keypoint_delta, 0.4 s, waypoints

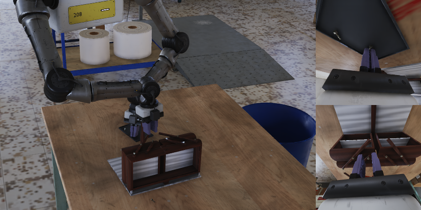R -8 962 1636, 5 100 -5, 83 -2 56, 20. L -81 1155 1923, -8 97 -24, 95 0 -31, 2. Base. Camera 1174, 1 46 89, 100 -2 0

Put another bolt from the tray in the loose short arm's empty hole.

R491502509516499487485501513 L489469491520498496514504504 B500500500
